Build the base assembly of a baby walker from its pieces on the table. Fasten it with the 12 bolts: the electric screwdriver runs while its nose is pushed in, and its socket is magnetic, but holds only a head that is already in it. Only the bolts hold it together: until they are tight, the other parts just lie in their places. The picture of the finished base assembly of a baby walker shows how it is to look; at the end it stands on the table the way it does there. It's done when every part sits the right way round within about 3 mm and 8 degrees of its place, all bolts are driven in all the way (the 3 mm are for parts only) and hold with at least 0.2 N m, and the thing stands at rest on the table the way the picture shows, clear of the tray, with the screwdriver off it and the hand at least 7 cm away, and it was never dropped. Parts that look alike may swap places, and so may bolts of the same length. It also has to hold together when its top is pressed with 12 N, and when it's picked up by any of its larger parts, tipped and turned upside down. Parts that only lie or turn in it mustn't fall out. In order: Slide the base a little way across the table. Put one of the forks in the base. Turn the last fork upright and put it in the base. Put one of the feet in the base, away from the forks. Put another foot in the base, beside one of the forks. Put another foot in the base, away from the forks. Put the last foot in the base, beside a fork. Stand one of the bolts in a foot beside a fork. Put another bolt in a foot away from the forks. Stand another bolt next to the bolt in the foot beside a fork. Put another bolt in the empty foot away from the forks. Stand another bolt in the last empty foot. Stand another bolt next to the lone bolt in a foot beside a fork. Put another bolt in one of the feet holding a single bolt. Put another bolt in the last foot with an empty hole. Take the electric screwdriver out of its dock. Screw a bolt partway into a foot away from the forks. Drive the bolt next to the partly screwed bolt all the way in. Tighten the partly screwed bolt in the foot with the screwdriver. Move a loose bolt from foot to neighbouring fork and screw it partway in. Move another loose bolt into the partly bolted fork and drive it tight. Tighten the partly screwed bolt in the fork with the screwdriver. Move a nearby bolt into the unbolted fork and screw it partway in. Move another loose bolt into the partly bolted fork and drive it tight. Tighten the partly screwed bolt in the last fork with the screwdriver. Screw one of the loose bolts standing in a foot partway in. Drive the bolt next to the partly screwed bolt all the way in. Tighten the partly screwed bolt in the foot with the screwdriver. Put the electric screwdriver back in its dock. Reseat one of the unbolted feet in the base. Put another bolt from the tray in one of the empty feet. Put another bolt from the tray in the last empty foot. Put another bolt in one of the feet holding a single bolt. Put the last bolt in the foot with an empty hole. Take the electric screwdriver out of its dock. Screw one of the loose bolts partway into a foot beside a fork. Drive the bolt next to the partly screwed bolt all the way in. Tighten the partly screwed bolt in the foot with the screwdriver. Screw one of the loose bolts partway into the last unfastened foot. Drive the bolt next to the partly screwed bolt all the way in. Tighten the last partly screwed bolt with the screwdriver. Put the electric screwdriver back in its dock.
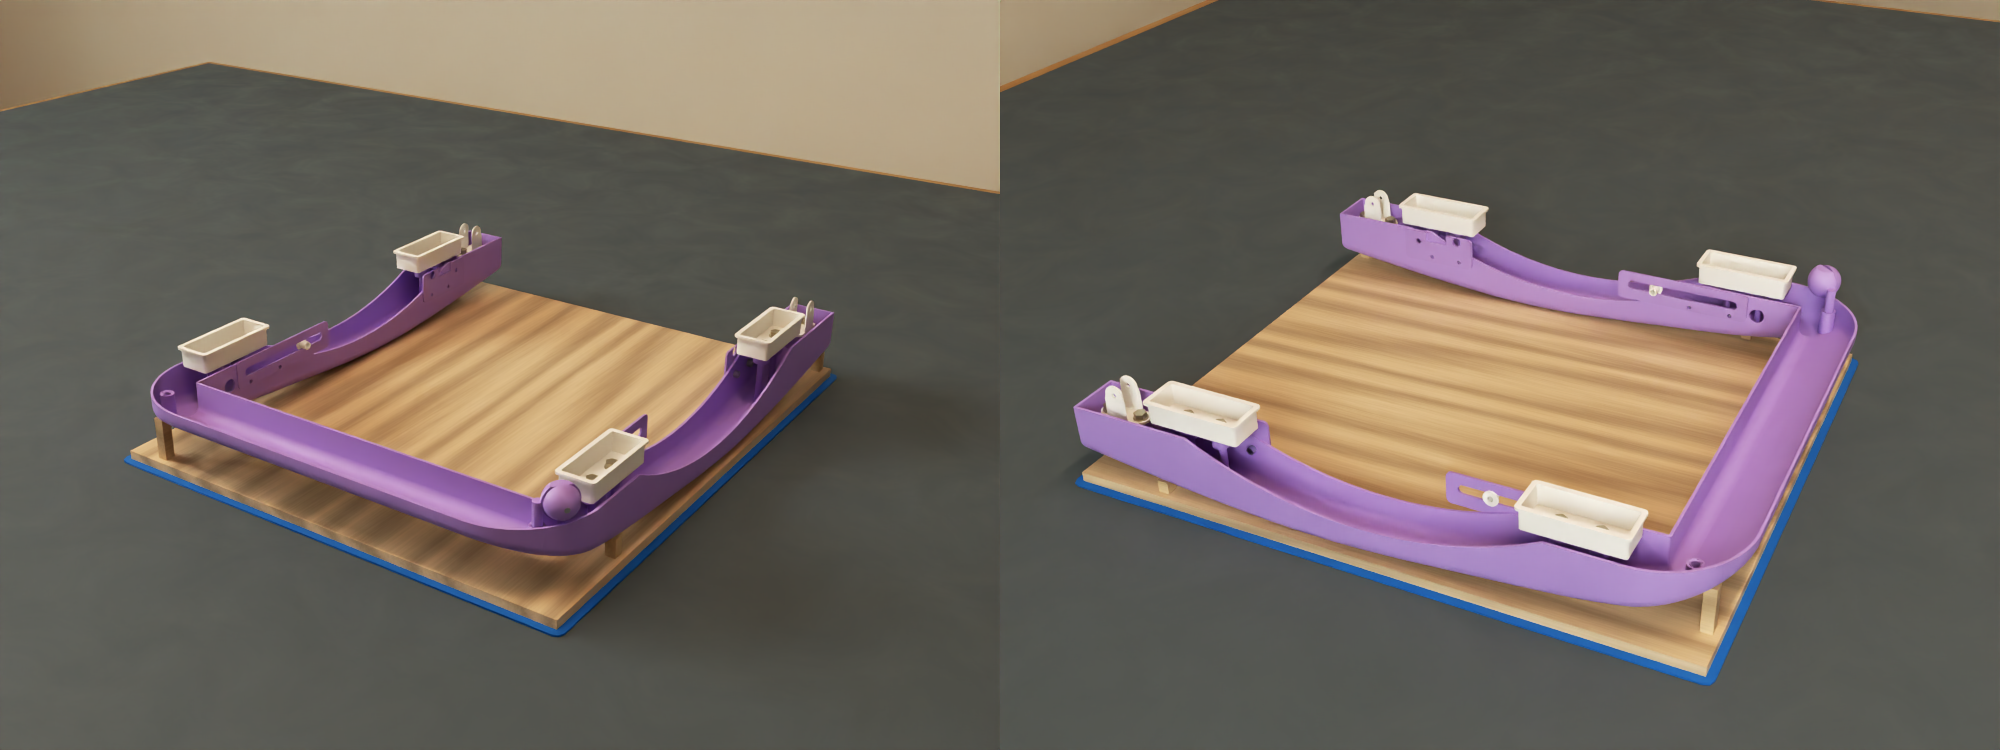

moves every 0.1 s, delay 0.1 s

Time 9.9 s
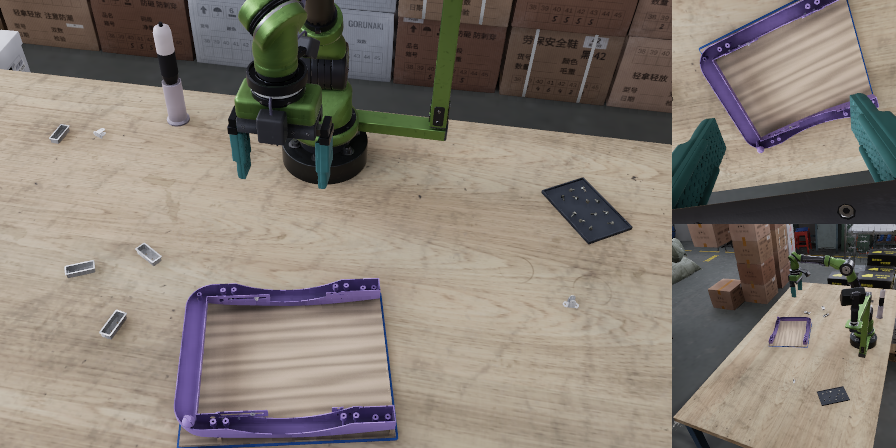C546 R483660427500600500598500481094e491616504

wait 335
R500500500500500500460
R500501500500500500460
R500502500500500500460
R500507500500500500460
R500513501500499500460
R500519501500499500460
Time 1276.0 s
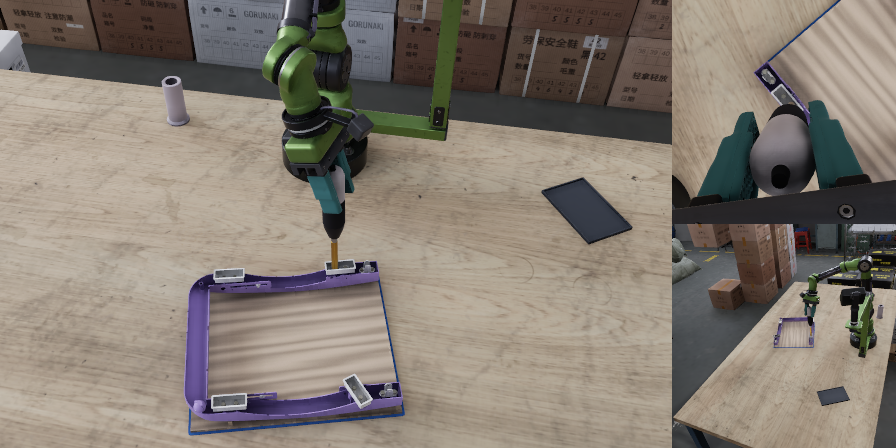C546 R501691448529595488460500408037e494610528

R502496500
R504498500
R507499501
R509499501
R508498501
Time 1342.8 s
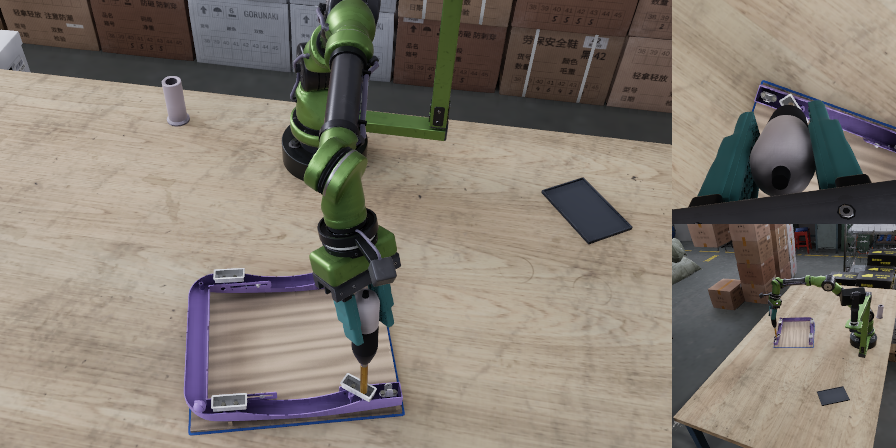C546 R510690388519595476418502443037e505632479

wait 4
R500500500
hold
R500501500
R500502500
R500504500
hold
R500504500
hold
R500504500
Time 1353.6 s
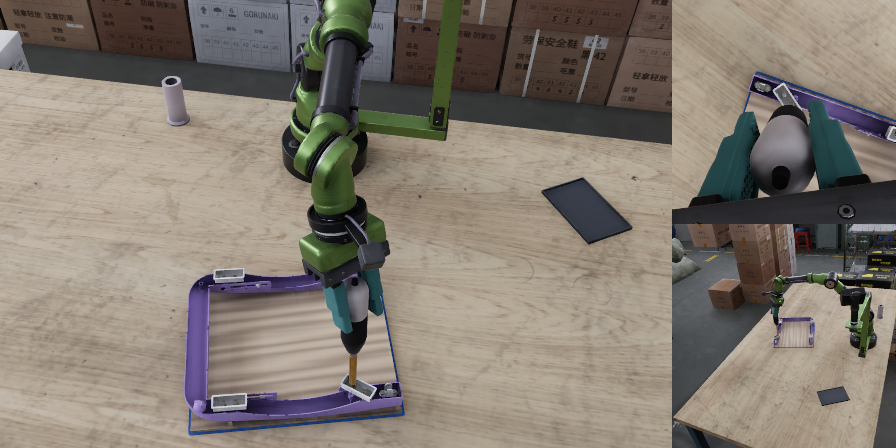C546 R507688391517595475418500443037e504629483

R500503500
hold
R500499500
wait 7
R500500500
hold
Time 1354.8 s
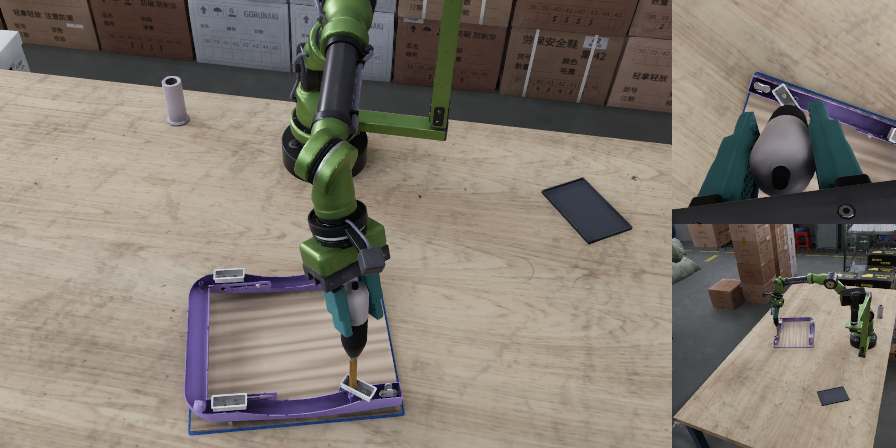C546 R507690391517595475418500443037e504629483

R500501500
hold
R500501501
hold
hold
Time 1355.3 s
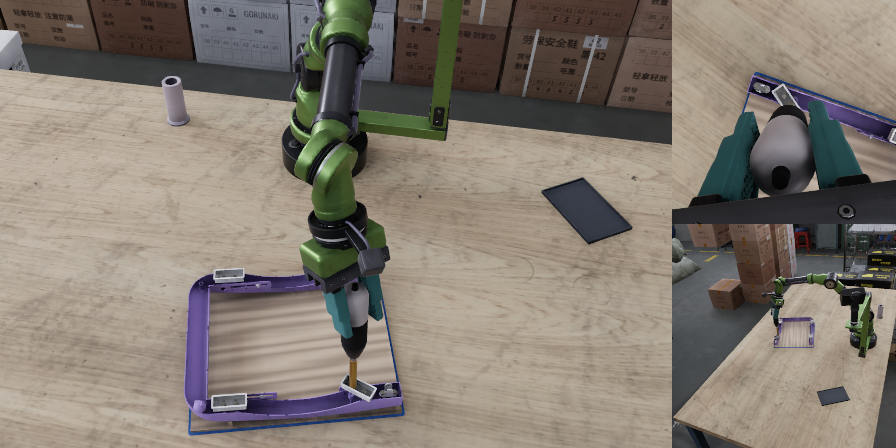C546 R507690391517595475418500443037e504629483

R500500500
hold
hold
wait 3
R500500501
R501500502
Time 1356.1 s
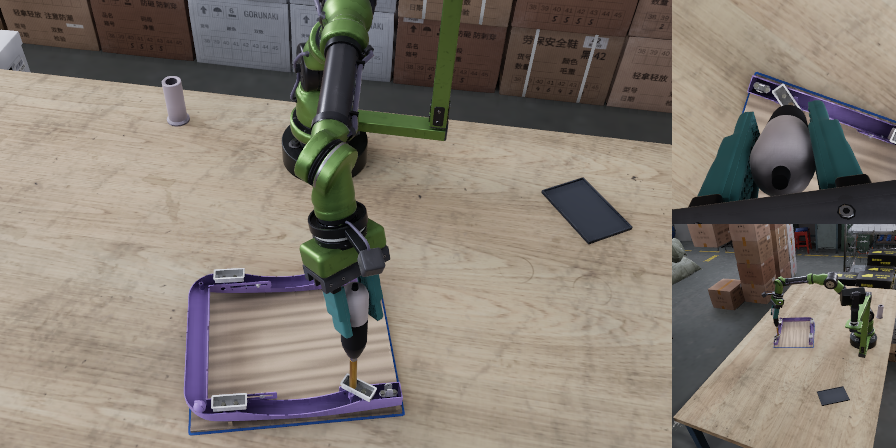C546 R507690391517595475418500443037e504629483

hold
hold
hold
R500500500
hold
R500500500501496500500
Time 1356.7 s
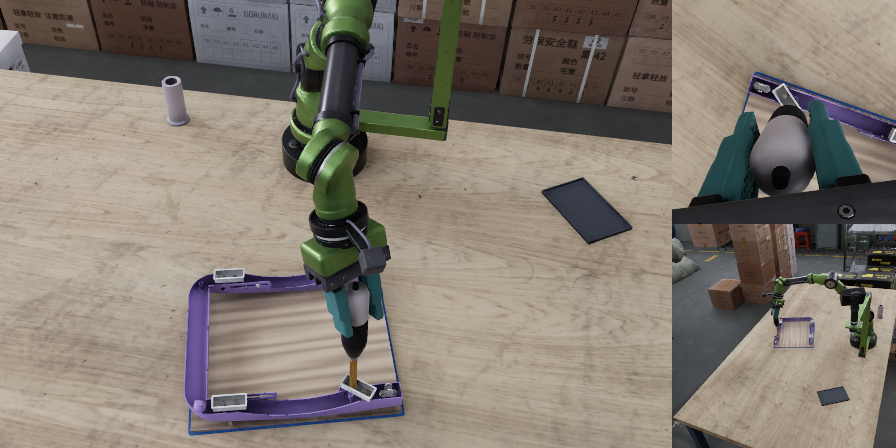C546 R507690391517595475418499443037e504629483

R500500500500490500500
R500500501500486500500
R500500501500485500500
R501500501500485500500
R501499501501485500500
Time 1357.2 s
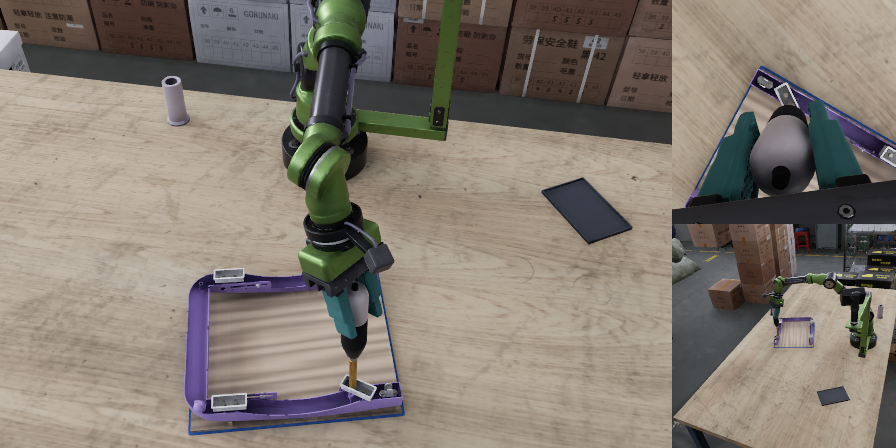C546 R507690392522595479432499427037e502630481

R501499501501485500500
R500499501500485500500
R500499502500486500500
R500499502500486500500
R500499501500490500500
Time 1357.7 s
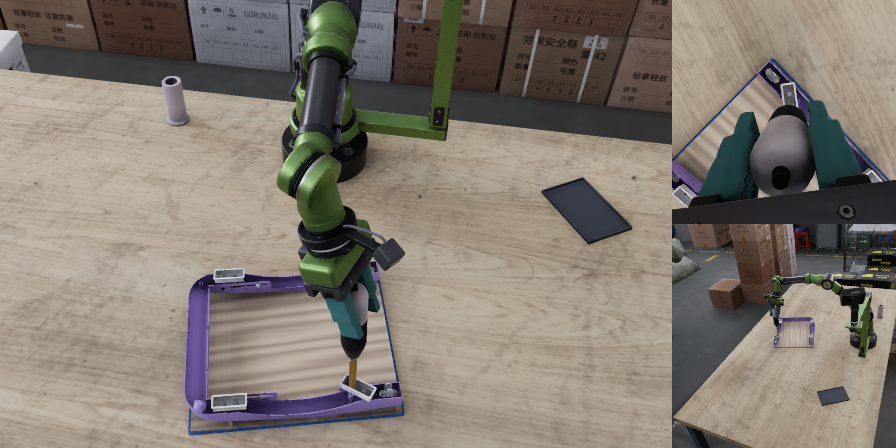C546 R508691392527595486455499411037e499633478

R500500501
R500500501500499500500
hold
hold
hold
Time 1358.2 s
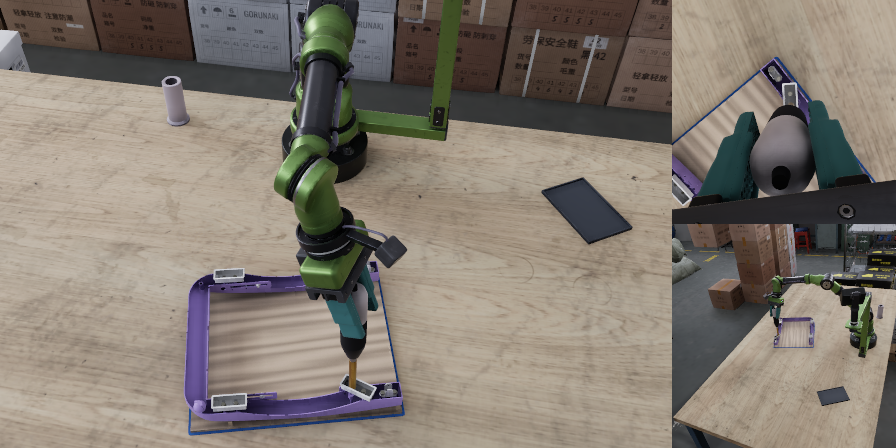C546 R508691392528595487461499408037e498634477

hold
R500499500501500500500
hold
hold
hold
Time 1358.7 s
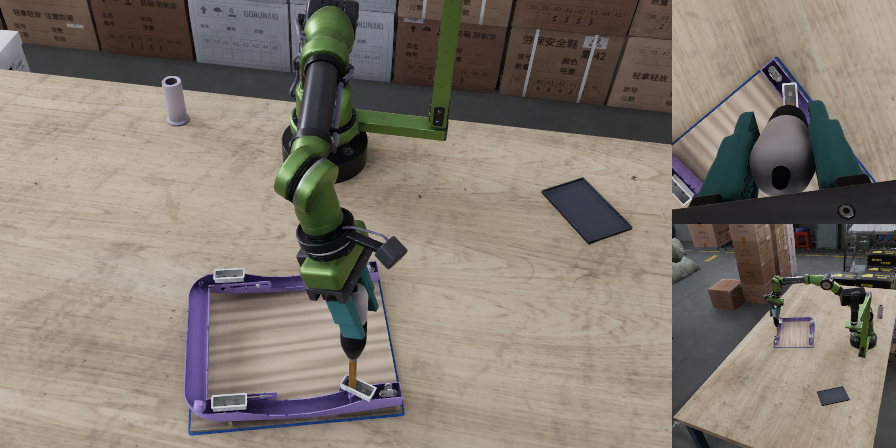C546 R508691392528595488461500408037e498634477

hold
hold
hold
hold
hold
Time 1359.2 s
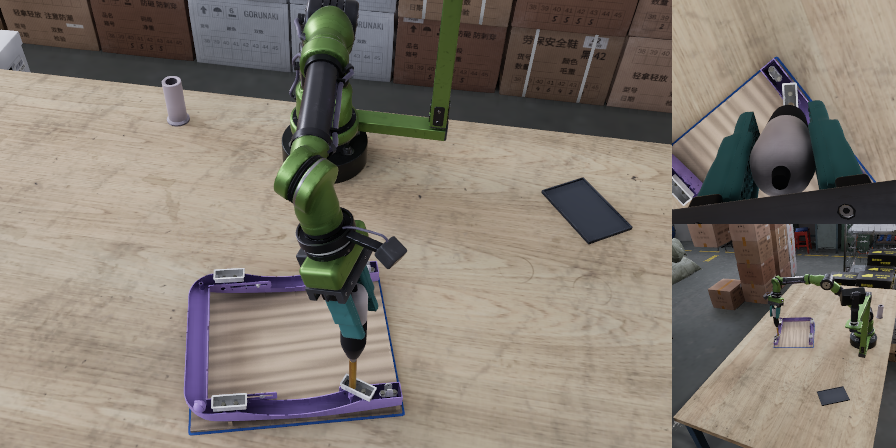C546 R508691392528595488461500408037e498634477

hold
hold
hold
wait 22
R500499500
R500497499
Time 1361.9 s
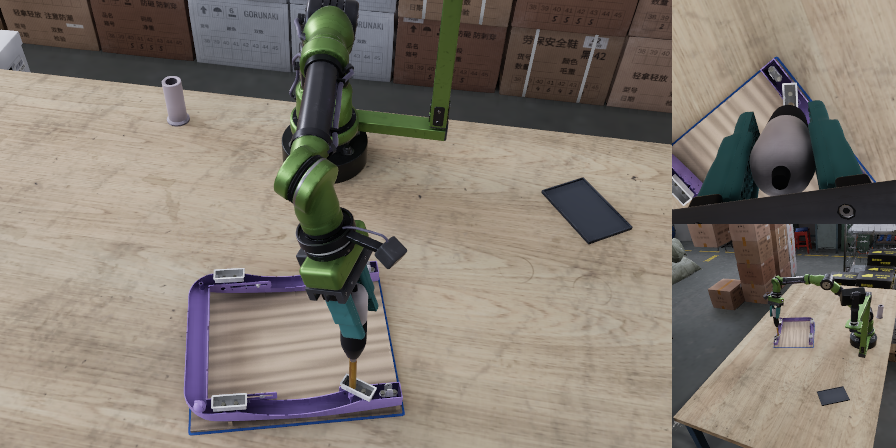C546 R508691392528595488461500408037e498634477

R500495498
R499495498
R499496498
hold
hold
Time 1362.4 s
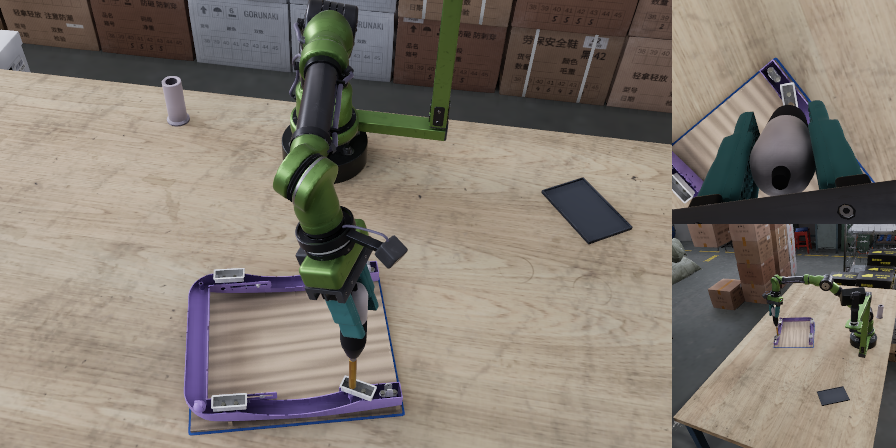C546 R508689391528595488461500408037e497635476

hold
hold
hold
hold
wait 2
R499499499
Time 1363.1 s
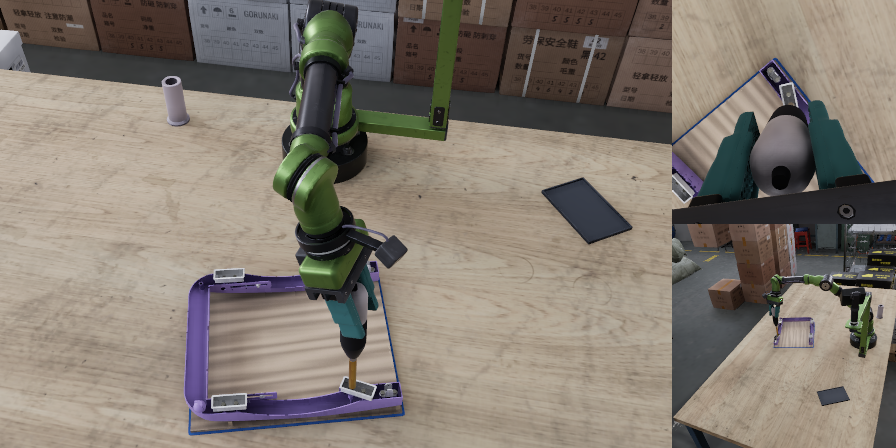C546 R507689391528595488461500408037e497635476

R499499498
R499499498
hold
hold
hold
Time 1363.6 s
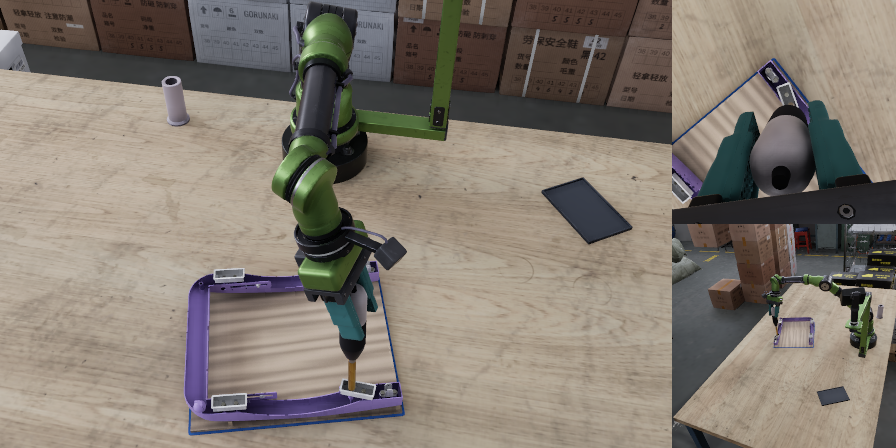C546 R507689391528595488461500408037e497636475

R500499500
hold
R500498500
hold
hold
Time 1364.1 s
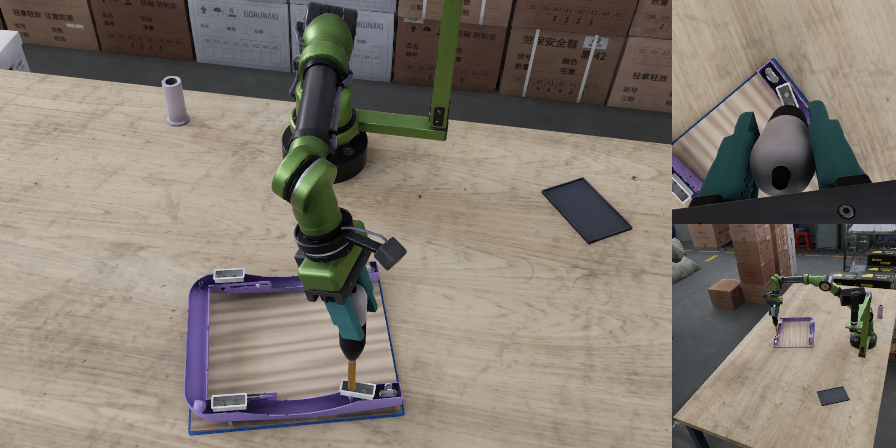C546 R507689391528595488461500408037e497636475

hold
R500498500
hold
hold
R500500500
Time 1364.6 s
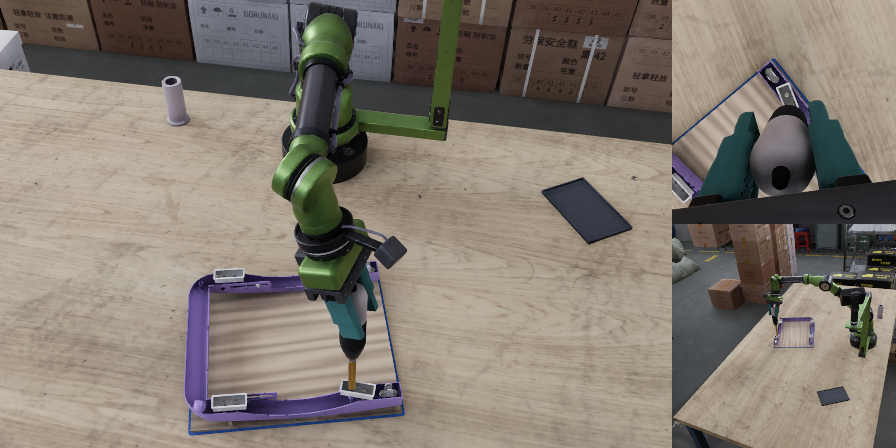C546 R507689391528595488461500408037e497636475

hold
hold
hold
hold
R499499500
R499499499
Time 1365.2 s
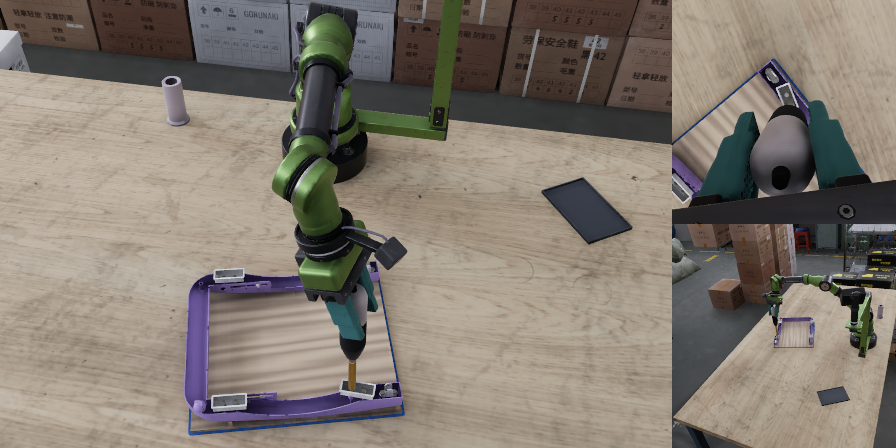C546 R507689390528595488461500408037e497636475

hold
R500499498
R500499498
hold
hold
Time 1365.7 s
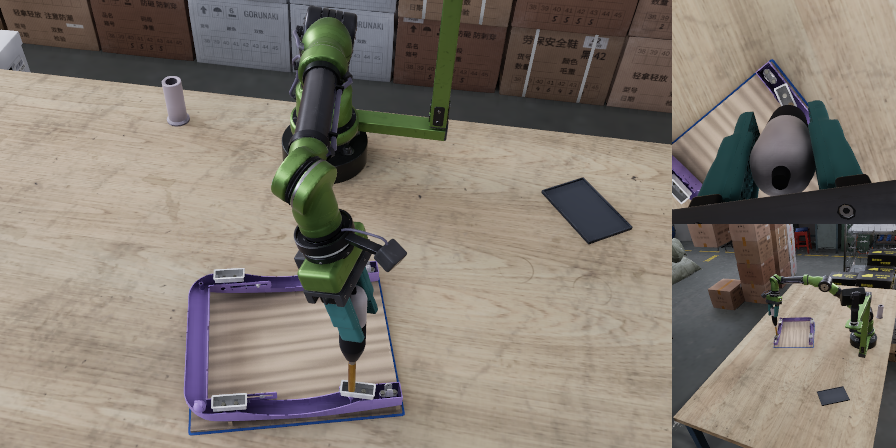C546 R507689390528595488461500408037e497637474

R500500500
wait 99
R500497500
R500494500
R500488499500501500500
R499486499500502500500
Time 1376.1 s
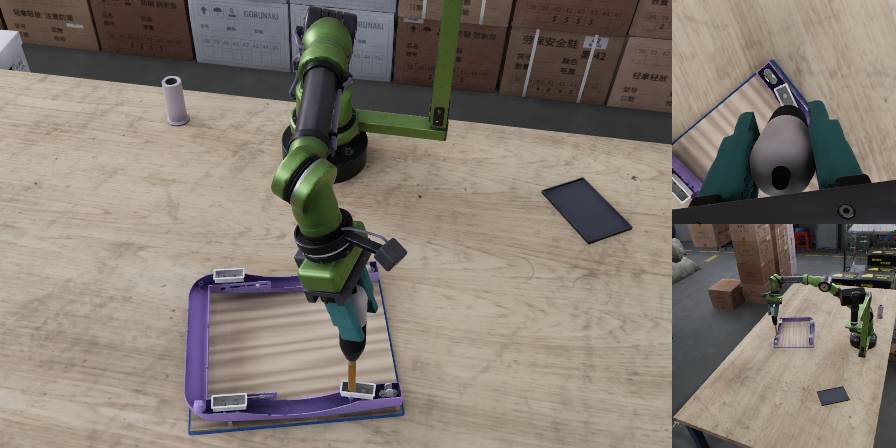C546 R507688390528595488461500408037e497637474

R499490500500506500500
R499495501500510500500
R500497501500513500500
R499498501500515500500
R499499501500517500500
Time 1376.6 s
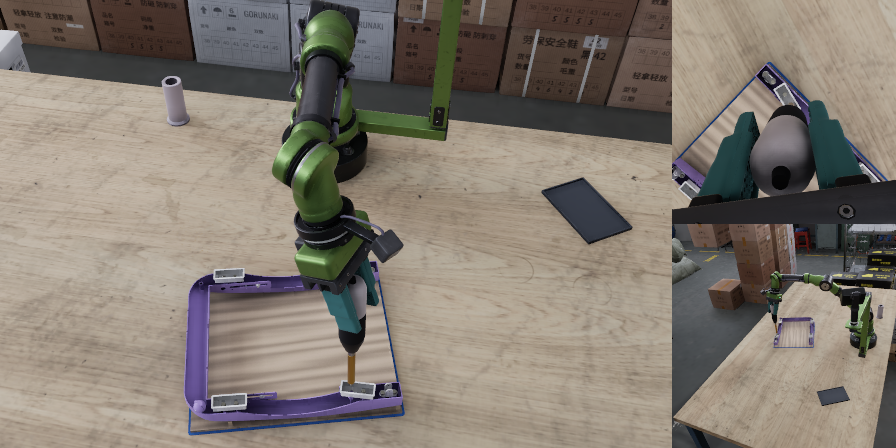C546 R507684390526595485449500414037e498635476

R498499501500518500500
R498499501500517501500
R498499501500516501500
R499499501500513500500
R499499500500509500500
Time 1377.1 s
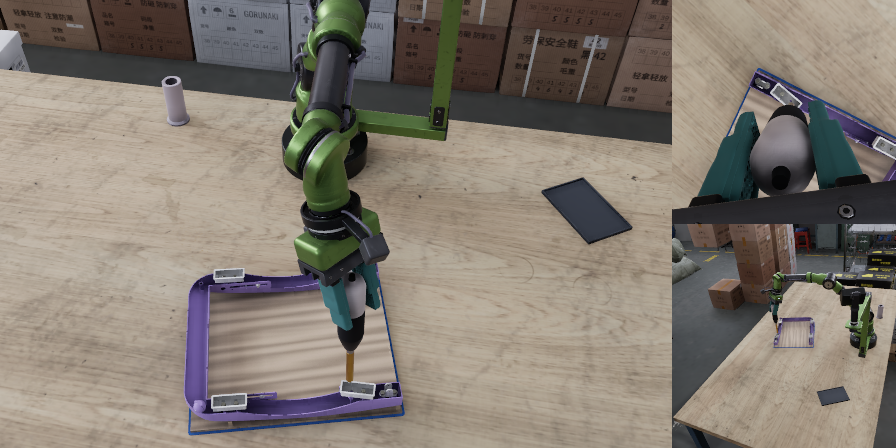C546 R506684390519595477424500435037e502631481

R499499500500505500500
R500498500500503500500
hold
hold
hold
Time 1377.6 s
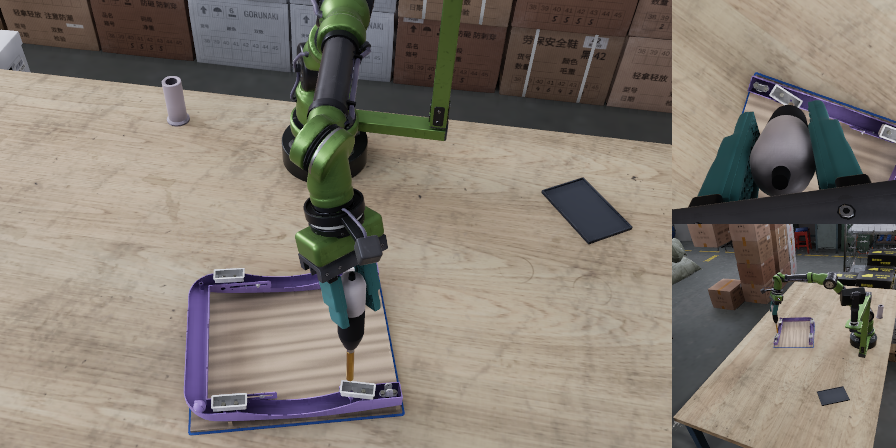C546 R506684390517595475418500443037e503630482

hold
hold
hold
R500499501499500500500
hold
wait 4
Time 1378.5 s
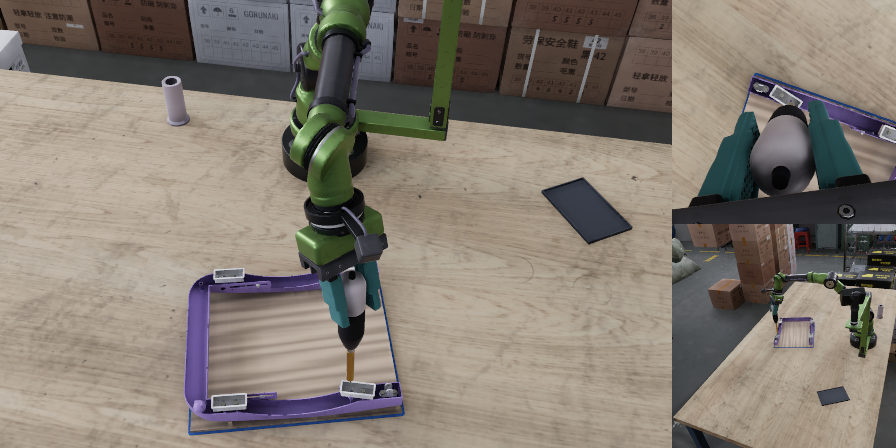C546 R506684390517595475418500443037e503629482

hold
hold
hold
hold
hold
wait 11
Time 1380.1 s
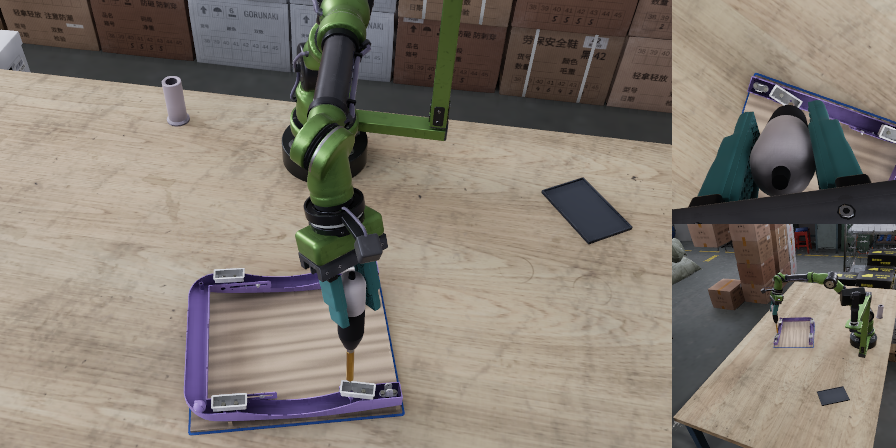C546 R506684390517595475418500443037e503629482

hold
hold
hold
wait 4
R500501499
R500503499
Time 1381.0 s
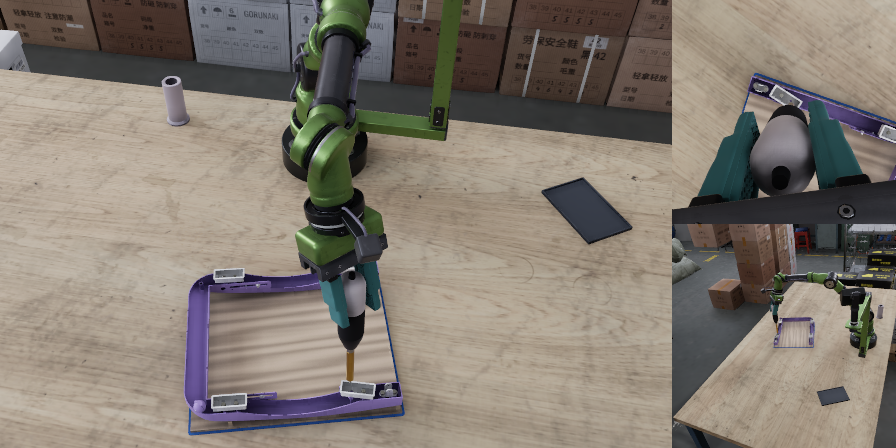C546 R506684390517595475418500443037e503629482

R500506499500500499500
R500508499
R500507499
R501504500
R501501500
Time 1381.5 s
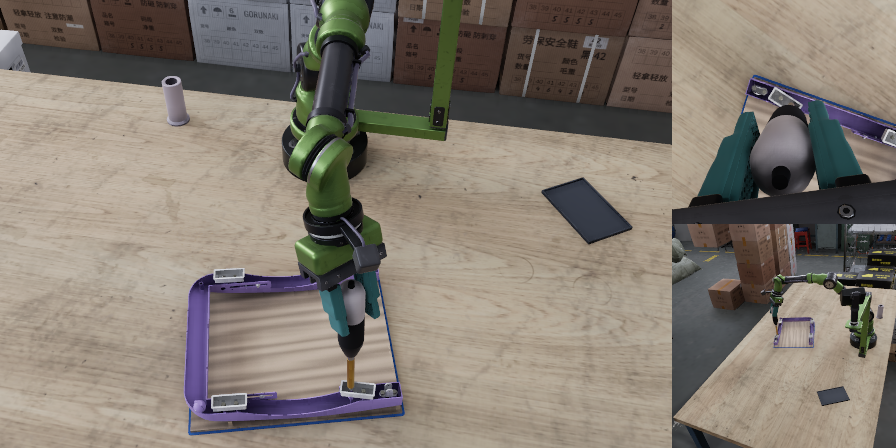C546 R506688390518595475418500443037e503630482

hold
hold
hold
hold
hold
hold
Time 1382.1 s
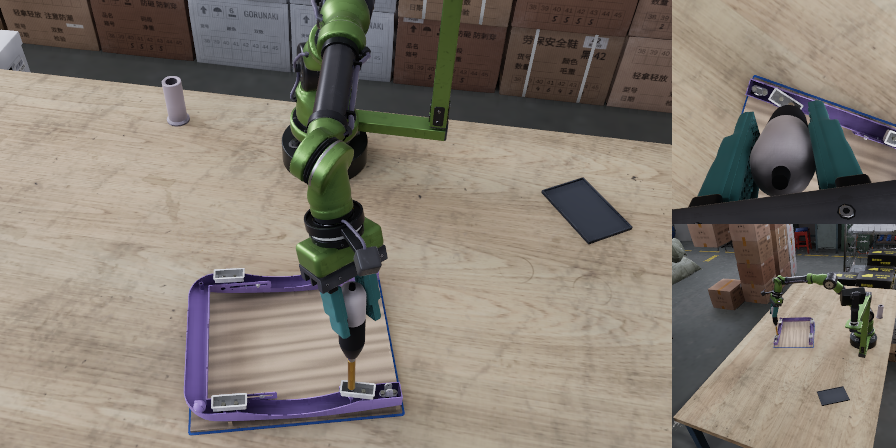C546 R506688390518595475418500443037e503630482

hold
hold
hold
hold
hold
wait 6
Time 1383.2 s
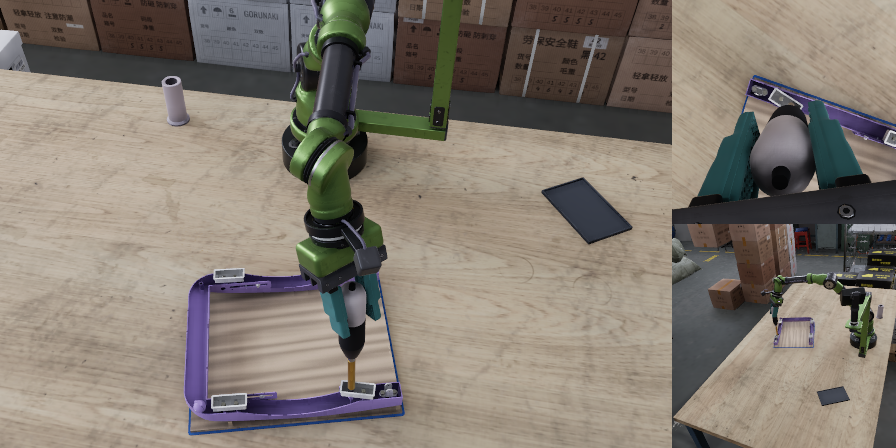C546 R506688390518595475418500443037e503630482

hold
hold
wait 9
R499499500
R499499500500500499500
hold
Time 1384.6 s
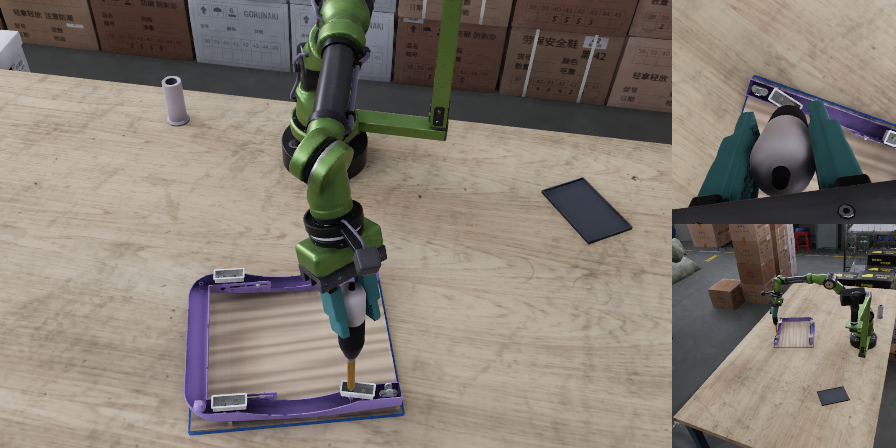C546 R506688390518595475418500443037e503630482

hold
hold
hold
hold
hold
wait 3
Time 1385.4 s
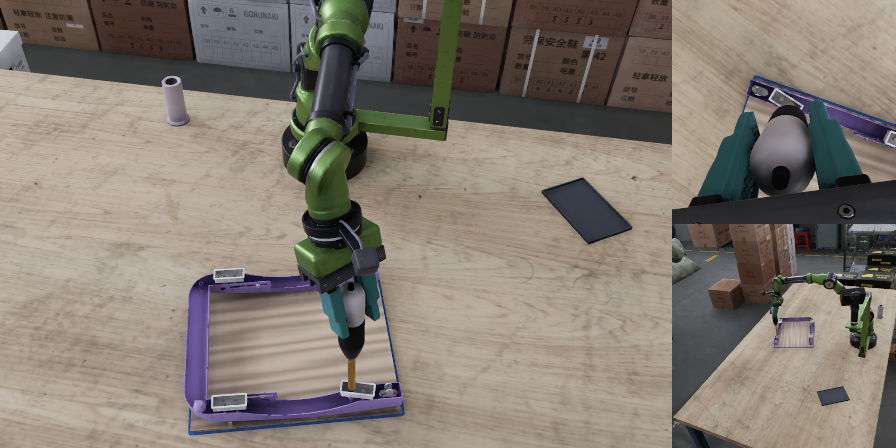C546 R506688390519595475418501443037e503630481

hold
hold
hold
hold
hold
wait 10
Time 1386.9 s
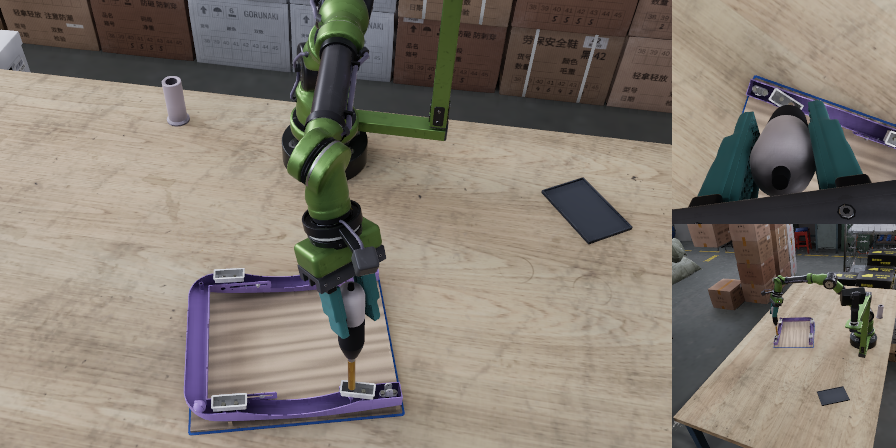C546 R506688390519595475418501443037e503630481

hold
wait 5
R500500500
R500501500
R500502501
hold
